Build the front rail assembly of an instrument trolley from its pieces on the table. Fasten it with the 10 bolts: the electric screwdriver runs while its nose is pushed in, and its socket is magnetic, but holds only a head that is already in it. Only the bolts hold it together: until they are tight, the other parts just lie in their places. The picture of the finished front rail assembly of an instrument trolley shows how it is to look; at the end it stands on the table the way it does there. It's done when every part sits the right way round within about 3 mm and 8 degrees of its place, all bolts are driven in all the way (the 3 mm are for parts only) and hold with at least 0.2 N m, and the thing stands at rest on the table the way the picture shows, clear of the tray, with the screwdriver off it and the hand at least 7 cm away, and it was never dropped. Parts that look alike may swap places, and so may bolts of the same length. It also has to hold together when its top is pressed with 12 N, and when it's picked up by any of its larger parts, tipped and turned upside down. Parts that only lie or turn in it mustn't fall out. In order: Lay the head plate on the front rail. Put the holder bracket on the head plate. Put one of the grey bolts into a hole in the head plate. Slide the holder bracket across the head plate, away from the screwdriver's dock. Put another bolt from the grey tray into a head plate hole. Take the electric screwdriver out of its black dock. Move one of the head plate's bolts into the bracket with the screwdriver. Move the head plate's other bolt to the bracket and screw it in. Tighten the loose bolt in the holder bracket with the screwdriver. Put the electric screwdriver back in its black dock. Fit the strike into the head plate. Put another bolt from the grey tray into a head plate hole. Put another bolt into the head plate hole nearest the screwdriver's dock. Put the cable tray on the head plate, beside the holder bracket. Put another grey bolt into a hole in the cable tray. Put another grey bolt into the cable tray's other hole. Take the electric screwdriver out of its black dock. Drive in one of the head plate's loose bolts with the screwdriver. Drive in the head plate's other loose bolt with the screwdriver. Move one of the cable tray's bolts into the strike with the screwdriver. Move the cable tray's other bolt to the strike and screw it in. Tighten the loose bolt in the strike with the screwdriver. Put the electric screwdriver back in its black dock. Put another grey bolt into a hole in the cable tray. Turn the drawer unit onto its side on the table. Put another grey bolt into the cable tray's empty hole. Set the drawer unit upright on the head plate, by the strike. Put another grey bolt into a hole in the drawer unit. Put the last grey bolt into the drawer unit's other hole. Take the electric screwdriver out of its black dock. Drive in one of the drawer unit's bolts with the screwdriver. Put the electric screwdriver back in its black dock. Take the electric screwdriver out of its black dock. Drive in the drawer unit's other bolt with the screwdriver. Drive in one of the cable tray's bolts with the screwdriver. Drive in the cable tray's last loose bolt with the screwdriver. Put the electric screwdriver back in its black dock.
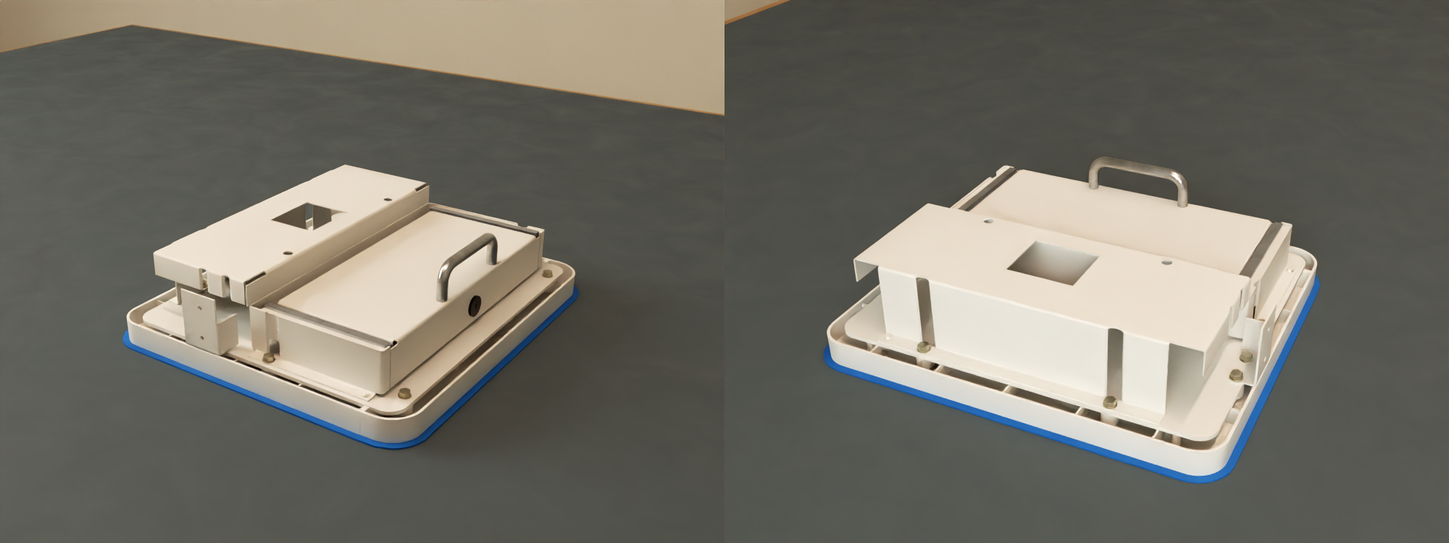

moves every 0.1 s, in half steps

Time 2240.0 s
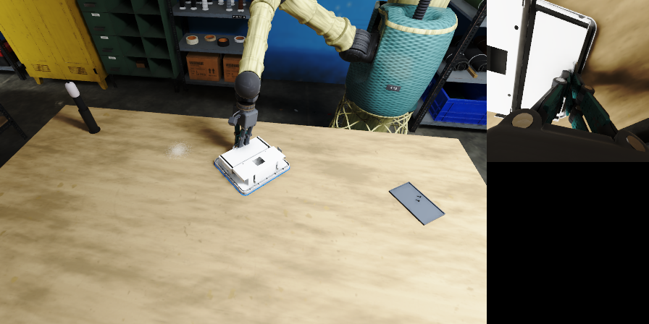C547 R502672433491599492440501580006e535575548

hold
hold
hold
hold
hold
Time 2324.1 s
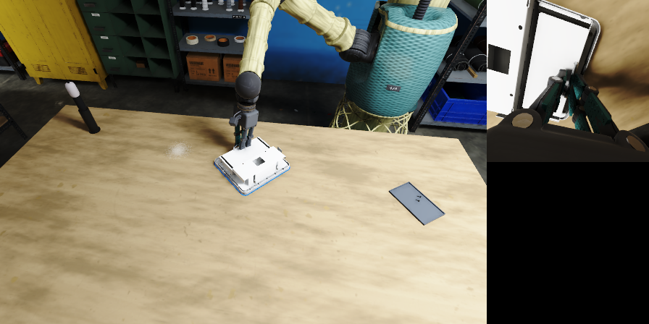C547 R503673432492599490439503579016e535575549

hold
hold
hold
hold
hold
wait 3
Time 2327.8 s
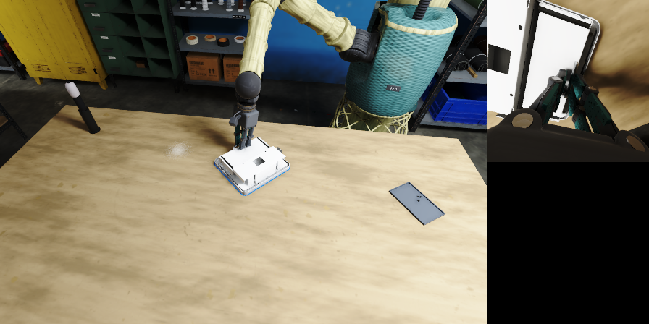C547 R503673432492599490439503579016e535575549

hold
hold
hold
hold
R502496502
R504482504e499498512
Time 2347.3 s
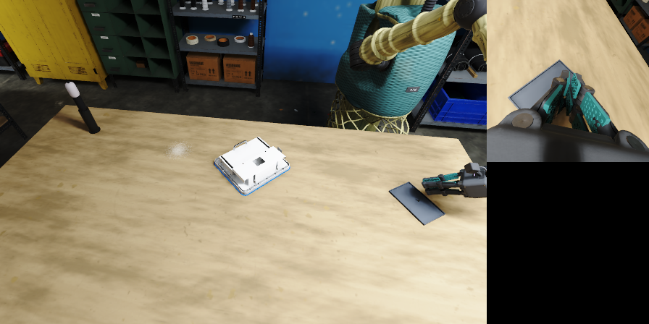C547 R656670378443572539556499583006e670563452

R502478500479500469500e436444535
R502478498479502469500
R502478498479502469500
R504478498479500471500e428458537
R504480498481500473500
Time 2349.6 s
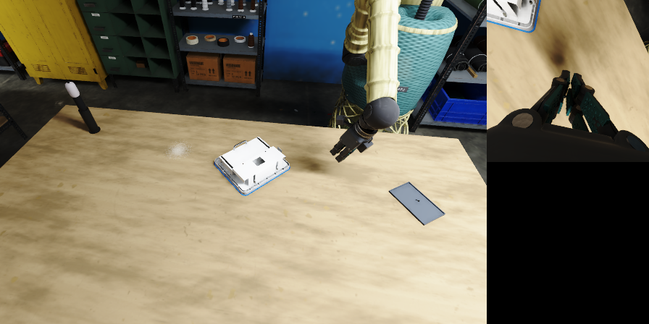C547 R582663411484594528584499554006e608542492

R502498502500500502500 B500500440
R523500485500496502500 B500500451
R540500468500492502500 B500500464
R554500452502490500500e525510469 B500500480
R567498443502488500500
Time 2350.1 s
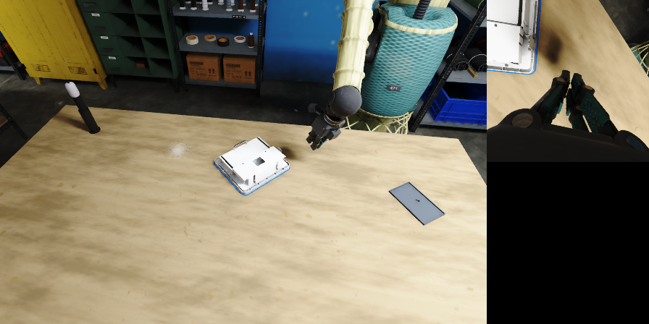C547 R569663421486594530588499547006e599543504

R565500445500488502500e532512467
R550500462500492502500
R527498479498496500500
R510500492498498498500
R504500498
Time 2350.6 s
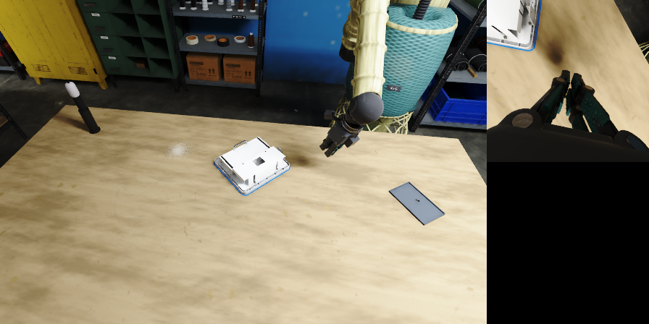C547 R579663414483594529586499552006e605545498

R502500498
hold
R500500500
R498500504
R500500500
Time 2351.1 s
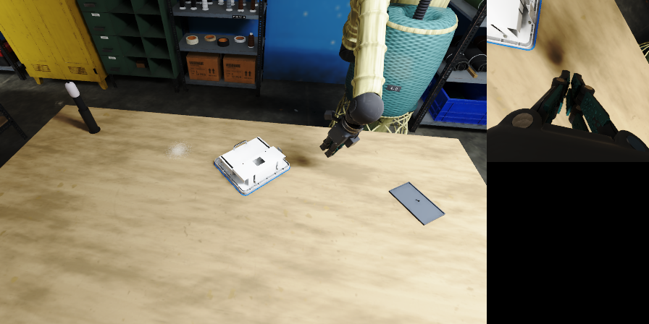C547 R579663414483594529586499552006e605545498

R502498498
hold
hold
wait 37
R502498500
R502488500
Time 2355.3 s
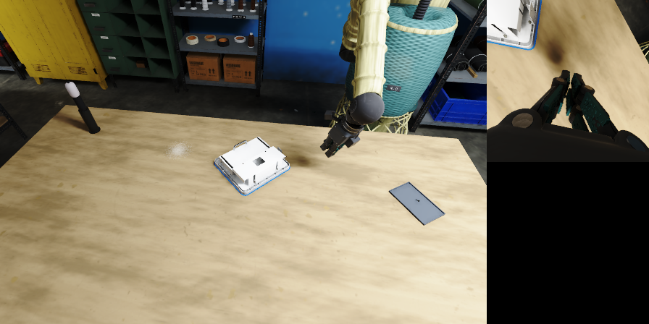C547 R579663413483594529586499552006e605545498

R502476500
R502462502
R500458502
R500466500e497490514
R500478500
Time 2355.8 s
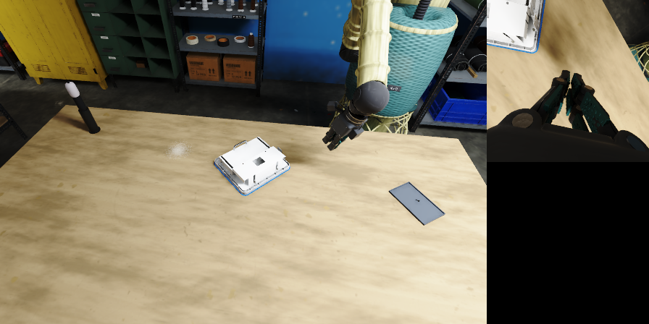C547 R579654414483594528586500552006e606542502

R500490500
hold
hold
hold
hold
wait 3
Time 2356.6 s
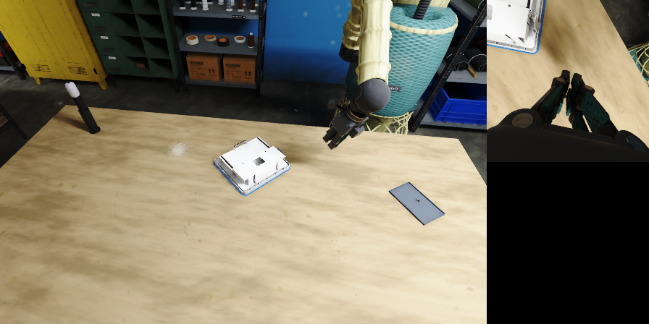C547 R579653414483594529586499552006e606542502

R506498496 B500500507
R523498483500496500500 B500500523
R552500462500490500500 B500500540
R574502451502488502500e538514468 B500500551
R570500459500490502500 B500500554
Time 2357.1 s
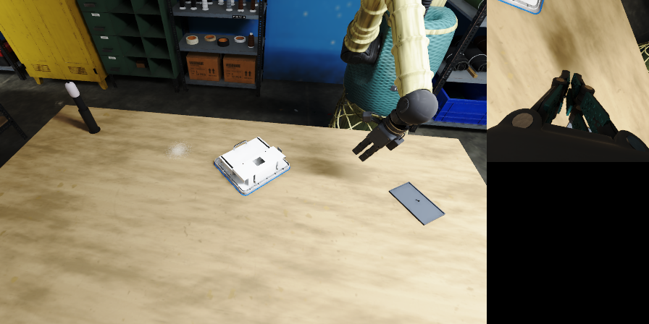C547 R607653396479594526576499565006e620544488

R539500480498494500500 B500500548
R498498502498500498500 B500500534
R453498522500506498500 B501500516
R422498532500512498500e455488524 B509500504
R424500531500512500500 B524500500
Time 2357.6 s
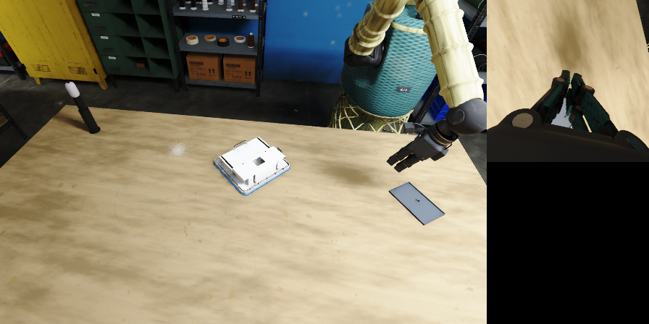C547 R622652388477595523570499571006e627543480

R451506518500508500500 B538500499
R478506505 B547500498
R490500504 B548500499
R494496504 B541500499
B528500499
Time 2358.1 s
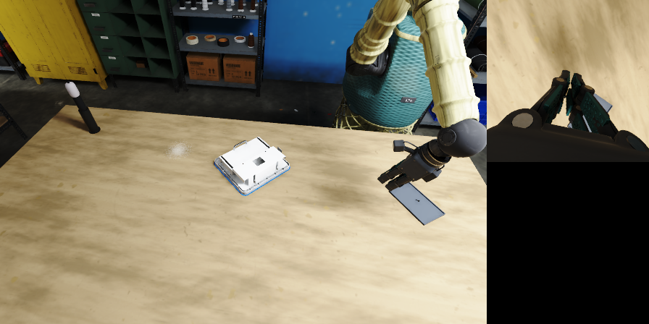C547 R611653367478594524573499569006e620542460

B513500498
R496494510500502500500e490500502 B503500491
R475498517500506500500 B500500477
R447500528500508500500 B500500461
R428500539500510500500e459490528 B500500448
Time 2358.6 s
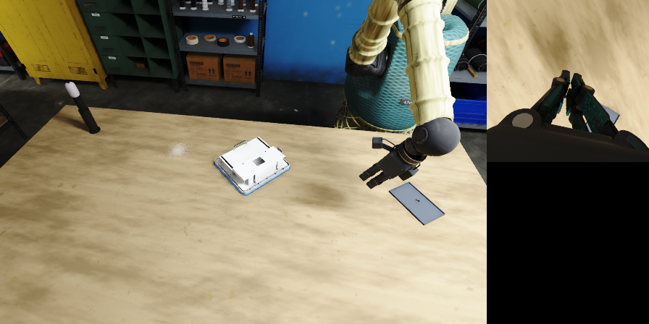C547 R593653374480594527579499561006e611541464

R430498547498512500500 B500500438
R444500543498510500500 B499500433
R460498534500508500500 B499500430
R481498521 B500500433
R498498504 B500500439
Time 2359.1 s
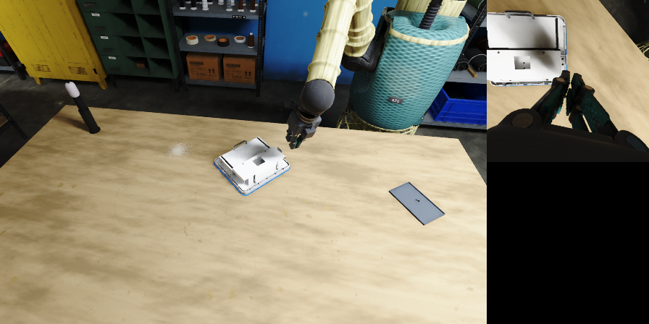C547 R543653417491595531595499532006e588539496

R515500483502498502500 B500500449
R530498463502494502500e511508476 B500500462
R543500444502490500500 B500500477
R549502434500488500500
R551500432500488500500e524510459
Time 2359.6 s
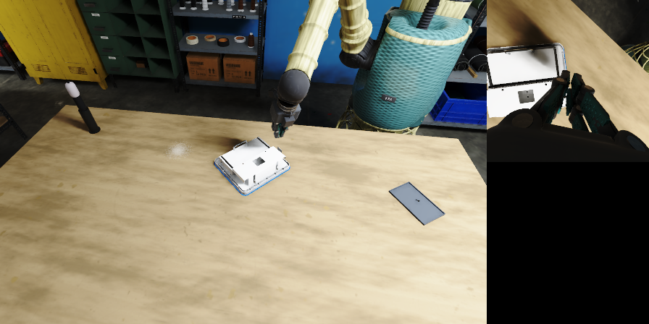C547 R536653426492594532597499526006e586541503

R543498446500490500500
R523500471498494500500
R511500488
hold
R502498498
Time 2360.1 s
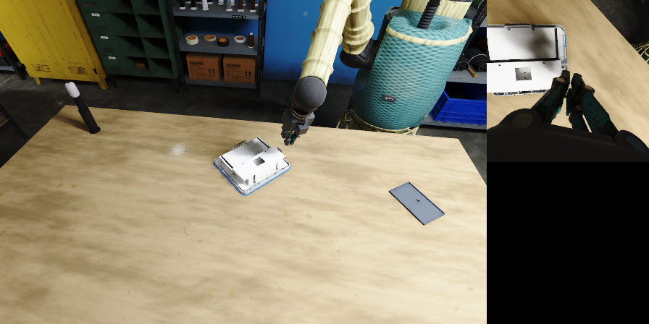C547 R543653418490594531595500531006e589542498

hold
hold
hold
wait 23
R490500496500494498500
R476500489500488496500
